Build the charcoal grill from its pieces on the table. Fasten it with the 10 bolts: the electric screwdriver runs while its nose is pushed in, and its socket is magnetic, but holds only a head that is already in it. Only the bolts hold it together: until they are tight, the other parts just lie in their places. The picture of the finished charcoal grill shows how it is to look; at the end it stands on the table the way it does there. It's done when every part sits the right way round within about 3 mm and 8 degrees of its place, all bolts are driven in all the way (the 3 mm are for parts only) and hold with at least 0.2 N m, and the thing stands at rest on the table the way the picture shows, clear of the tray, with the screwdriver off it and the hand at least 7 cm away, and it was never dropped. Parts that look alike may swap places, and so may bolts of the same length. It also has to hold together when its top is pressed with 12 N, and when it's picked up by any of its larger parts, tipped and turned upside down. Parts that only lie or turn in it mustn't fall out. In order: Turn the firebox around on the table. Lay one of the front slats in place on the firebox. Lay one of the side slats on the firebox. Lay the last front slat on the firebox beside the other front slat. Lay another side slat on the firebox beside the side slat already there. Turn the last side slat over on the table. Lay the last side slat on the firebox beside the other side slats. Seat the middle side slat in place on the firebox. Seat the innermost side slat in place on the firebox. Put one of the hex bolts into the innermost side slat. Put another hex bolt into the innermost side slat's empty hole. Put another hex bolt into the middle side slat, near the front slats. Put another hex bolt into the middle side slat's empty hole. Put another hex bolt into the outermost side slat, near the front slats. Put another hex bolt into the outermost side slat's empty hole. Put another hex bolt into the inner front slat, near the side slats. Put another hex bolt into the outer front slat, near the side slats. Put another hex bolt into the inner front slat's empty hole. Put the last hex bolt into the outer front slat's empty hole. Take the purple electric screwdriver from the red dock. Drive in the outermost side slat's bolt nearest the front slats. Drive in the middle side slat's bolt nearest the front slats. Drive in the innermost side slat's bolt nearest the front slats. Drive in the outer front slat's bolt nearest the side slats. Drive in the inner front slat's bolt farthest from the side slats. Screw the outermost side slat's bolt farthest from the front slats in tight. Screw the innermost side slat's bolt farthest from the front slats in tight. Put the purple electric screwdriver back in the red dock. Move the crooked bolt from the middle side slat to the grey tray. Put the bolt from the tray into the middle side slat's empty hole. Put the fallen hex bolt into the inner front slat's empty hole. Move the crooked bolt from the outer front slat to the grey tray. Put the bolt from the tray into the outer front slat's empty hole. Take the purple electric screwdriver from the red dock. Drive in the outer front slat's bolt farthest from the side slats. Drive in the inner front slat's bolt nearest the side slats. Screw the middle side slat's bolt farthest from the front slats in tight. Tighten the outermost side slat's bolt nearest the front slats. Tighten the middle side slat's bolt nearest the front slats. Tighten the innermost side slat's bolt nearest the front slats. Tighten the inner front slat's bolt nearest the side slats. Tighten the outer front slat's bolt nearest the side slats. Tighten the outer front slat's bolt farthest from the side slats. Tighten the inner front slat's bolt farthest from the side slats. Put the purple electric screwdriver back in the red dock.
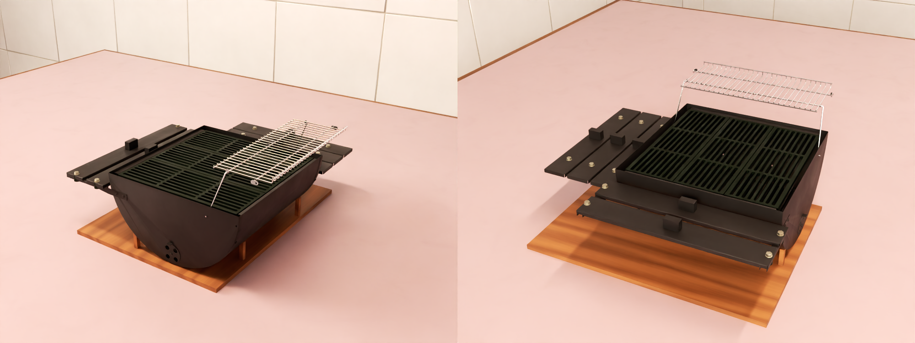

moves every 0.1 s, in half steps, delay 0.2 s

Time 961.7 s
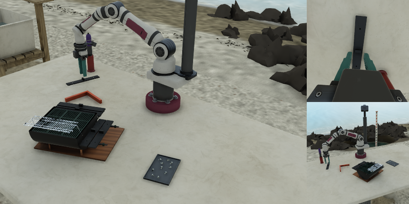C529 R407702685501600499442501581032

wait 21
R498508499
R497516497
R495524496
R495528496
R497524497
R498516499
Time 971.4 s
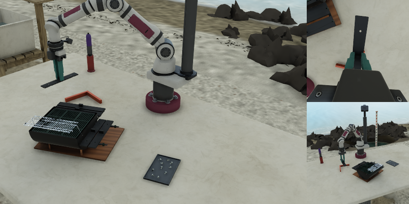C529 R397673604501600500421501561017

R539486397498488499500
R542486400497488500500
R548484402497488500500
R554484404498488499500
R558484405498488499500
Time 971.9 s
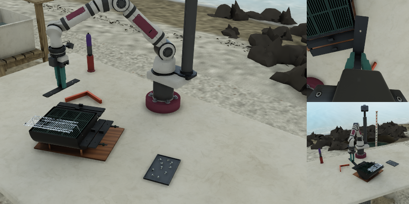C529 R406669580500600500415500552017

R560486409497488497500
R564484413497488497500
R568484416498488499500
R571484421498488499500
R577486426500488497500
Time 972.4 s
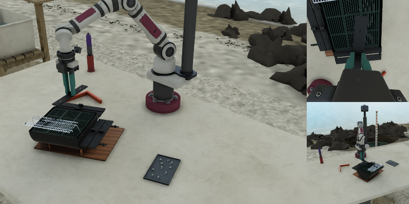C529 R423664554500600500409501542017

R583486431500488497500
R588488438498488499500
R590500442498488499500
R589516446498488499500
R575538456500488497500
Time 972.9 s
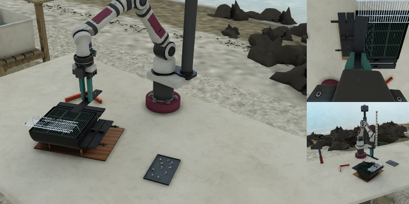C529 R442661537500600500406500533017

R558556465498492496500
R539568475497494497500
R523574485
R511576493
R504572495500500500500
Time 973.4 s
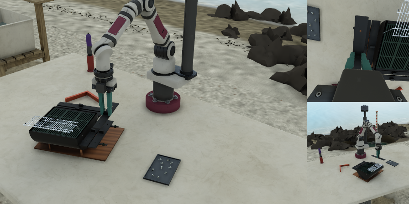C529 R460674527501600500403501524017

R501556498
R500540500
R499520502
hold
R500500500
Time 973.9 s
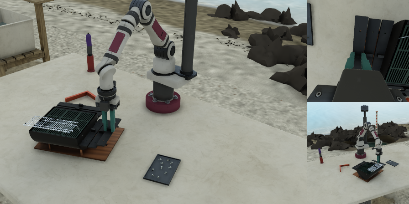C529 R461689526502600500403502524017

hold
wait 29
R500502500
R500504500
R498504499
R498504499
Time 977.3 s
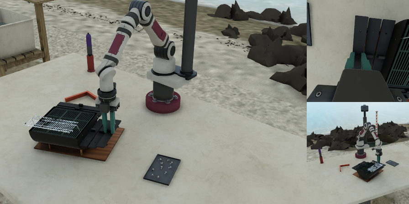C529 R461690526502600500403502524017

R500508500
R500508500
R500508500
hold
R500502497
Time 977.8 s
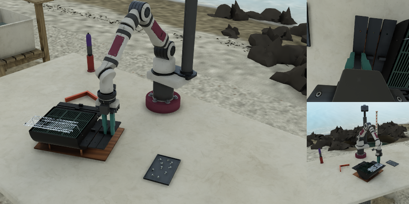C529 R461691526501600500403501524017

R500502500
hold
hold
R500502500
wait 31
R500502500500500500515
R500502500500500500506
hold
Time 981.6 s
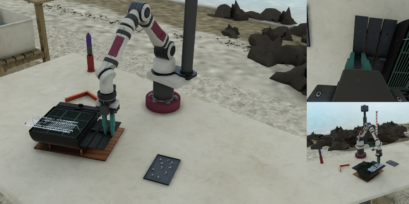C529 R461691526501600500403501524017

hold
hold
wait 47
R500496500
R500480500500502500500
R497468500500512500500
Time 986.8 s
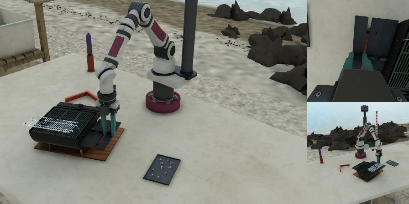C529 R461692526501600500403501524023

R494466501500534500500
R490472502500554500500
R486484504500566500500
R486494504500570500497
R488498505500570500507
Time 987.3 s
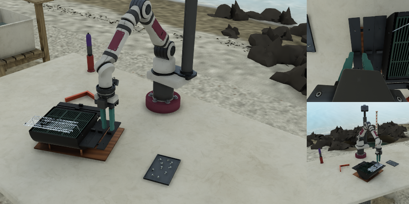C529 R460684526501600499414501551023

R486498504500570500500
R486500504500570500500
R487500503500570500500
R487500503500570500500
R486500504500570500500
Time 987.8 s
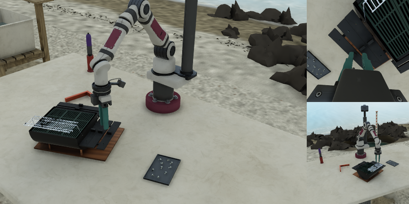C529 R456684527501600499462501593020

R488502505502568501500
R489508504502558501500
R493514502500540500500
R496516502500522500500
R499510502
